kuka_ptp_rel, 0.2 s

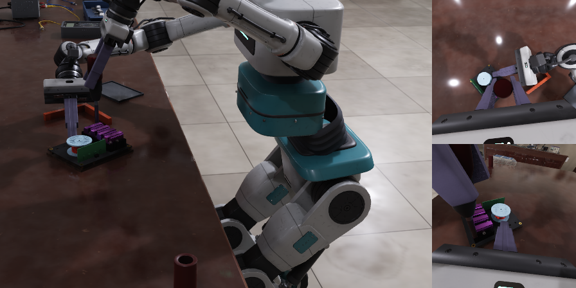R joints 66 19 -65 60 -66 61 -68, 581 53 31, 0 85 -53, 100 0 1, 0. L joints 121 12 -108 93 -85 74 -101, 532 12 162, 43 1 -90, 2 -100 0, 37. Torso joints 219. Base. Camera 589 1675 758, -20 -88 -42, -98 21 4

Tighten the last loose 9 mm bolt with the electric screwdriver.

R: PTP_REL {A1 -0.01, A2 0.17, A3 -0.03, A4 0.43, A5 -0.09, A6 -0.14, A7 0.23}
L: PTP_REL {A1 1.01, A2 0.38, A3 1.05, A4 -0.67, A5 1.15, A6 1.32, A7 -1.22}
L: GRIP(25.5)
